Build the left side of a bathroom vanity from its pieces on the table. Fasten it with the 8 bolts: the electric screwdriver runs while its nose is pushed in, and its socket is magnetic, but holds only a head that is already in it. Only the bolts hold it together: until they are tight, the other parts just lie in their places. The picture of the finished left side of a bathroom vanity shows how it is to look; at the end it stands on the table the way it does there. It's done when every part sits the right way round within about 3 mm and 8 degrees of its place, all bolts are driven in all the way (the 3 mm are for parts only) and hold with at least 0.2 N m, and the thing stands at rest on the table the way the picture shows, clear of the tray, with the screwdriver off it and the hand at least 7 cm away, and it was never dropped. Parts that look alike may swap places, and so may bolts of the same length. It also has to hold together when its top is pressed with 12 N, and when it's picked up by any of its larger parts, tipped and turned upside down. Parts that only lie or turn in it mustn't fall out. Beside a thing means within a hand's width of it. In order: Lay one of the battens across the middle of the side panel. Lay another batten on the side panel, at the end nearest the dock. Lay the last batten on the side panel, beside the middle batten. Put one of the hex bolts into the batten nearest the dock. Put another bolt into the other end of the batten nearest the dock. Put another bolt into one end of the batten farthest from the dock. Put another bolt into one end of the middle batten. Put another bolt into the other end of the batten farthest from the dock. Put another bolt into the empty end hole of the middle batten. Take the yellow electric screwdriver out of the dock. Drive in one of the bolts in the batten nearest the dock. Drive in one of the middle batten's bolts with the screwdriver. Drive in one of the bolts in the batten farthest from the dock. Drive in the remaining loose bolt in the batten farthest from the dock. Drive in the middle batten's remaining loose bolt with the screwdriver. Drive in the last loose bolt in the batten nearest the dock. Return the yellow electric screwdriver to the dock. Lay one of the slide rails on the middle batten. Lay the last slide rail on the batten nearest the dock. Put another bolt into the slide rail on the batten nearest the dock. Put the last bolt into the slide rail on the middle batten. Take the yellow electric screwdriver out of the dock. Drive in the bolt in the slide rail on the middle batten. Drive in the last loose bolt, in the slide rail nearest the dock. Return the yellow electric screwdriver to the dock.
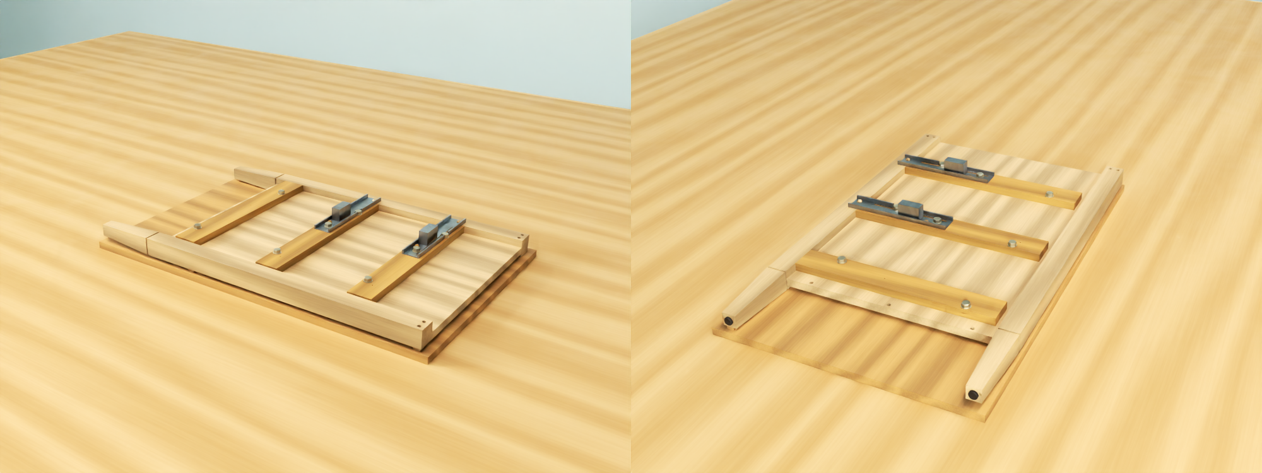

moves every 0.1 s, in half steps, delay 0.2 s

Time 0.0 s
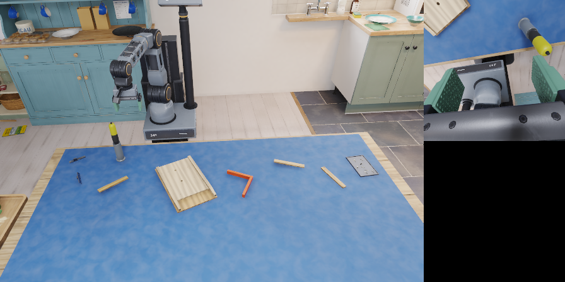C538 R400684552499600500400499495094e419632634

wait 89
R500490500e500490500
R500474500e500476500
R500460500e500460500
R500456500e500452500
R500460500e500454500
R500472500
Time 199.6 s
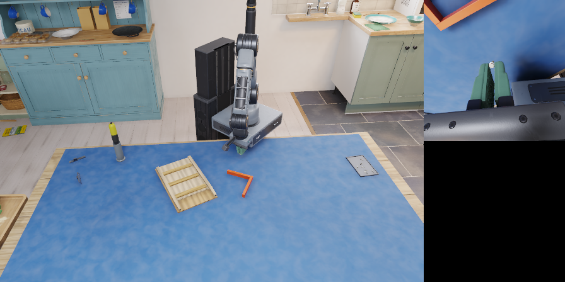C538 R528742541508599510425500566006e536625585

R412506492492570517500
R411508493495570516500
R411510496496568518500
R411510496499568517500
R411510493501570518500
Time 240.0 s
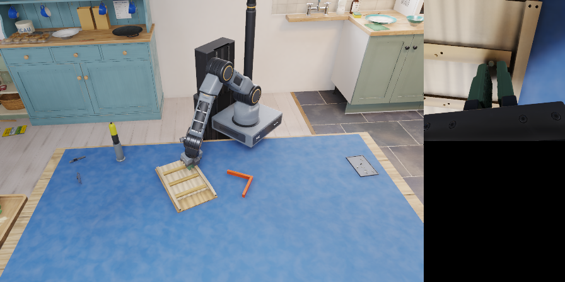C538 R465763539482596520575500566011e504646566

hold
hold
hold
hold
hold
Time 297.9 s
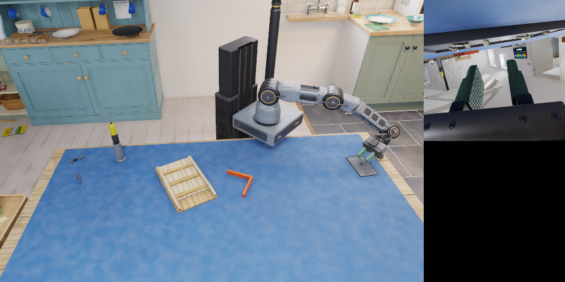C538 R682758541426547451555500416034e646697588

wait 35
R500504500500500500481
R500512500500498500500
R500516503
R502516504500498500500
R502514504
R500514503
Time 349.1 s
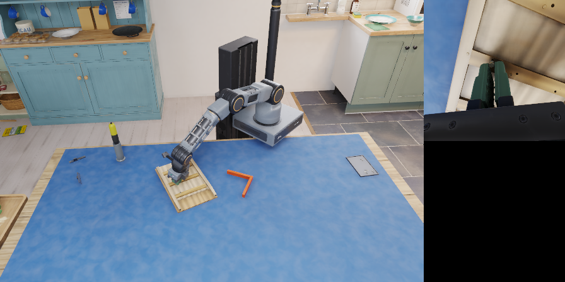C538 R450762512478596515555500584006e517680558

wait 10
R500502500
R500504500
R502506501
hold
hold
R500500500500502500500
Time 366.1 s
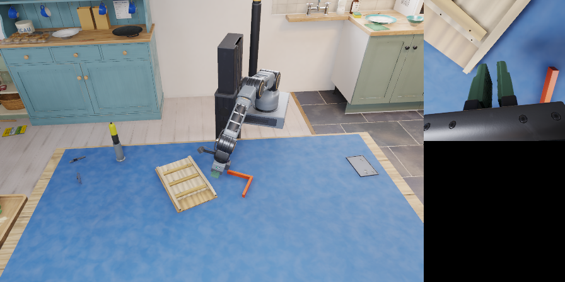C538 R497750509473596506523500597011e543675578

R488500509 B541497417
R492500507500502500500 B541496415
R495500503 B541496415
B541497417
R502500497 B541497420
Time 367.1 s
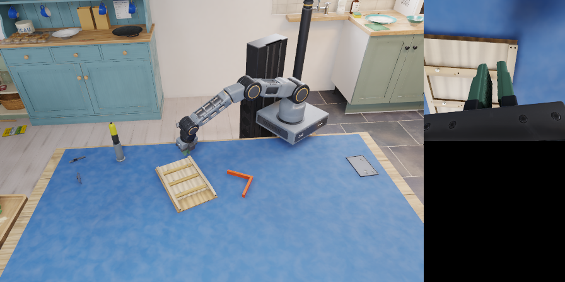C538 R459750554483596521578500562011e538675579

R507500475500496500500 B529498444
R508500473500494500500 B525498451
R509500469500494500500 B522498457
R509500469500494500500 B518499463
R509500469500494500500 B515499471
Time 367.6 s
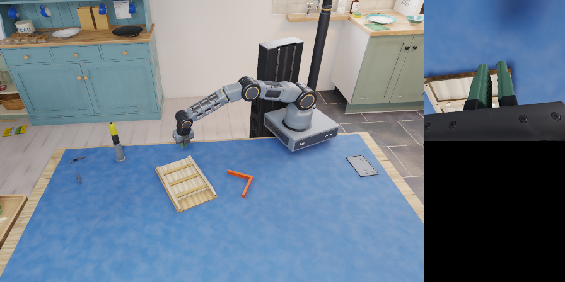C538 R455750567487596524588500547011e538675577

R509500466500494500500 B511499478
R508498468500494500500 B507499484
R509500466500494500500 B502499492
R509500466500494500500
R508500471500494500500
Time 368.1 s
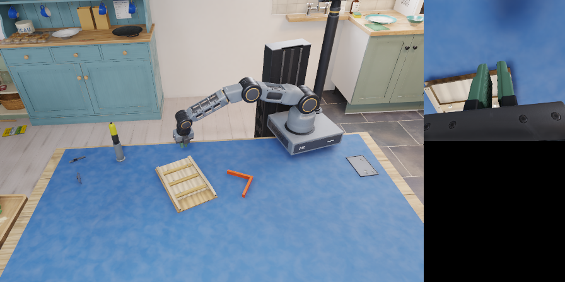C538 R456750566489596525591500542011e539674572

R506500482
R503500492500498500500
R500500497
R500500497
R502500497
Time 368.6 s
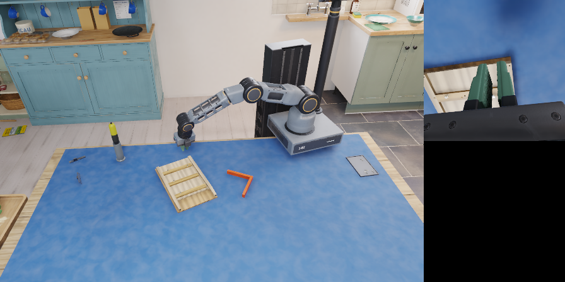C538 R457750561488596525589500546011e540673570

hold
hold
B500500500
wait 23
R508492499501498498500
R521482496501496496500
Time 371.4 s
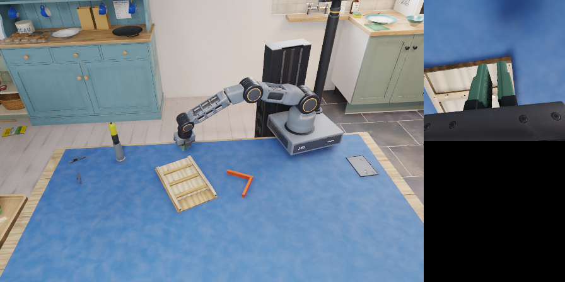C538 R457750561488596525589500546011e540673570

R539478495503492490500
R556478493505488484500
R575482493505482478500
R589484491505478474500
R600486490508476471500
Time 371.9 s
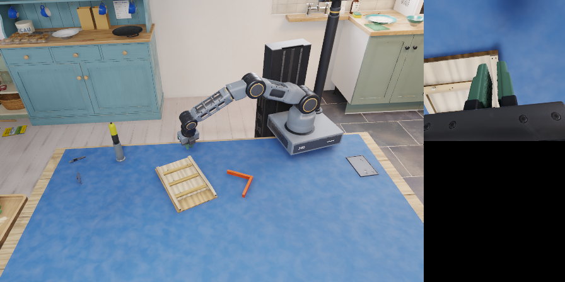C538 R465746560493596526586493550011e543666569

R606486489508476468540
R607488487506474467540
R607492487505472468540
R607494487506472469540
R607496487508472468540
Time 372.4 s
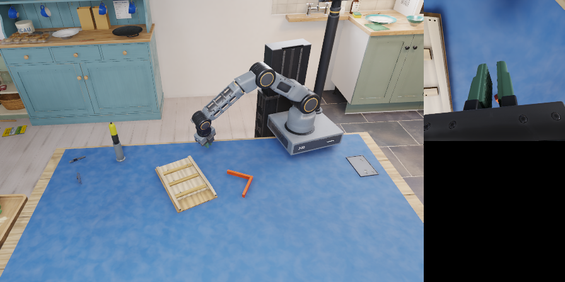C538 R491742557512594532568469567011e552652567

R605494486508472468534
R604490488506470467500
R604490488506468467500
R606494489508468468500
R606496489508468468500
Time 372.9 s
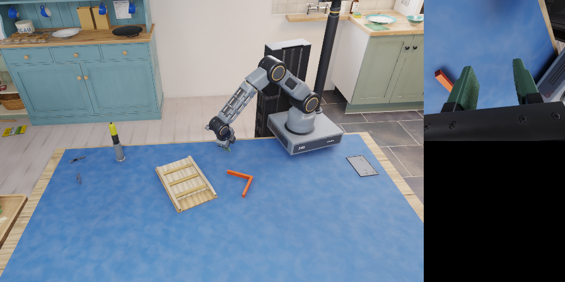C538 R516741554526587541540451577048e562644563

R604496488509466466500
R604496485509464466500
R603498482510462467500
R602498487512460469500
R600498490513458467500
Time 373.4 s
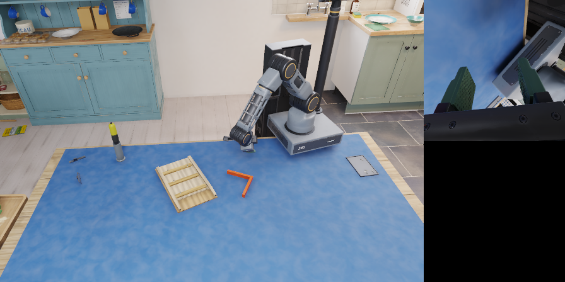C538 R546739550535573558495439579060e572640557

R599500491515456468500
R597502493516454470500
R599502491518450471500
R598502488517448472500
R597502487517448475500
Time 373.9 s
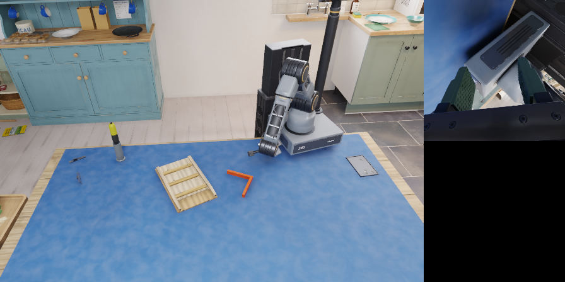C538 R569739547528557577454438563060e583640546

R597502487519446476500
R596504489519444479500
R596504489519444482500
R594504488516446482500
R594504485515446484500
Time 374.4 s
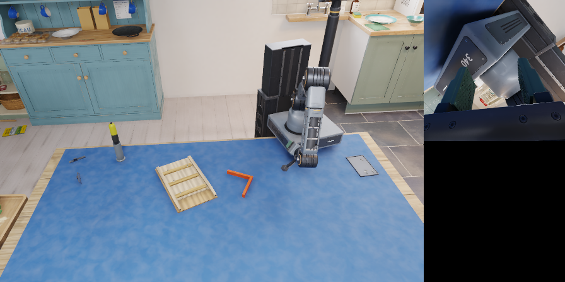C538 R597739544493538592417447516060e605644535

R595506486512448484500
R598508486511450483500
R598508486510452485500
R600510487510456485500
R598512488508460483500
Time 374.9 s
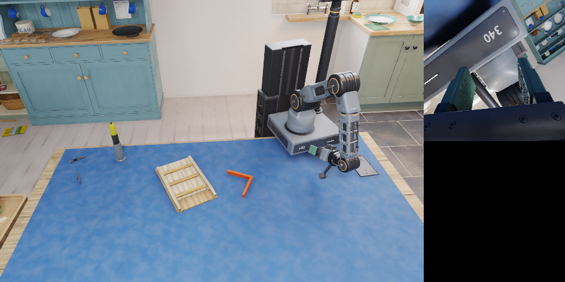C538 R622740539454531583414460467060e632649533

R597514490506462482500
R599516491508466481500
R602518494508468481500
R604518491508472481500
R606520489506474479500
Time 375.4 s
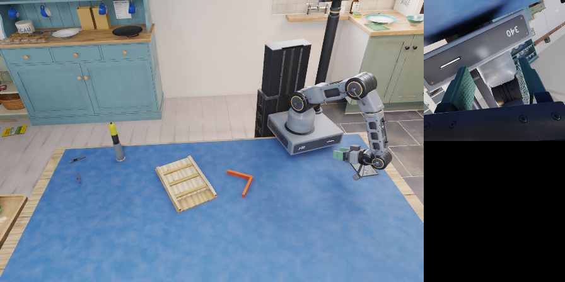C538 R645743536432533566427474437060e652655540

R599522491506476479500
R590526492506478482500
R576530491507482485500
R563534488506486487500
R547534492503490490500
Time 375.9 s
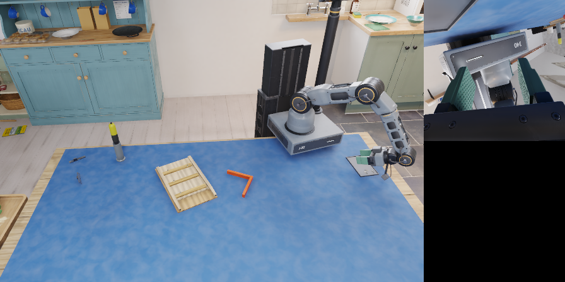C538 R673748533424543549443491418060e666665545

R536536493503494492500
R521532496502496494500
R508526496501498498500
R500516497
hold
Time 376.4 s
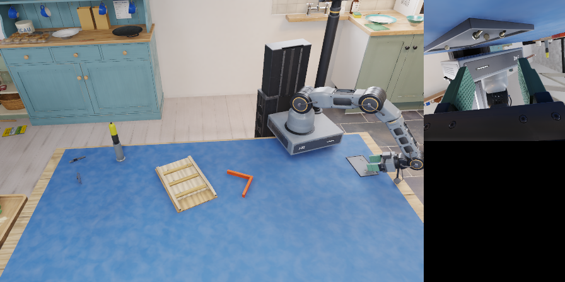C538 R685757531424547544450499414060e672677546

hold
hold
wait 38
R500502500500500500460
R499504502500500500460
R499506502500500500460
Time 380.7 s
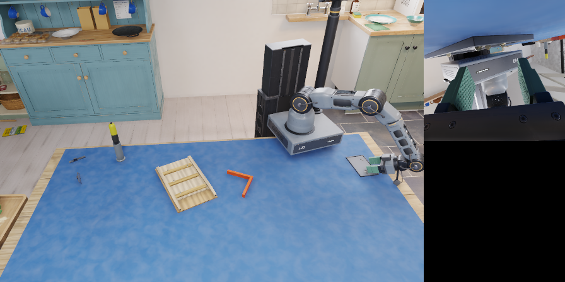C538 R685759531423547544450499414060e672678545

R498508503
R498508503500500500460
R496508502500502500464
R496508502
R497508500
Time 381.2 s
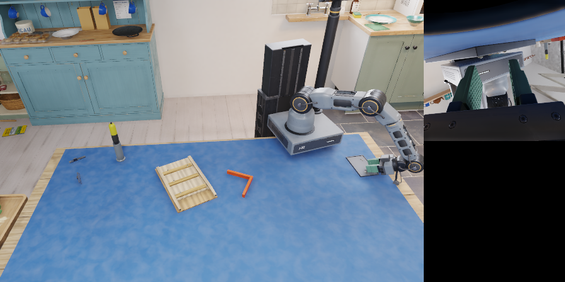C538 R685761531423547544450499414039e673679545

R500506500
R500506500
hold
R499504502
R500506500
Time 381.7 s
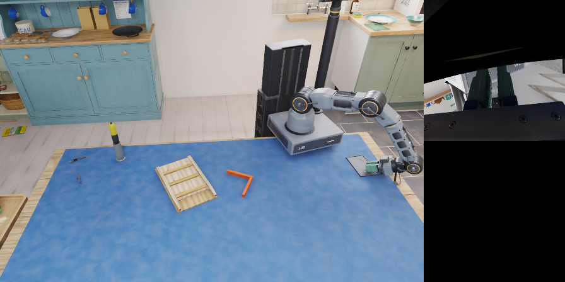C538 R684763532424547545449499414012e673680545

R500506500
R500504500
R500504500
R500504500
hold
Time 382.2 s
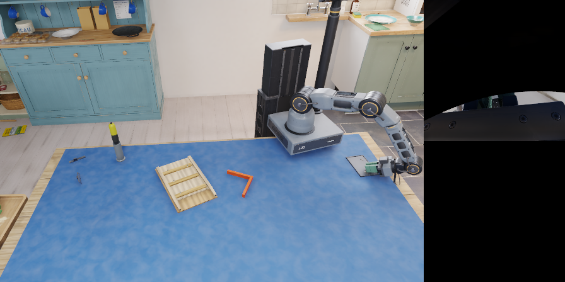C538 R684764532424547545449499414012e673681545

hold
hold
hold
hold
R498502499
hold
R498504499
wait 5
R500500500
R500498500498500499488
hold
R500498500
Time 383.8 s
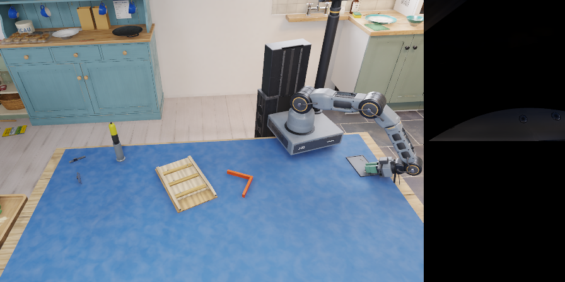C538 R684764532424547545449499414012e673682545

hold
hold
hold
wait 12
R500490500
R498476499
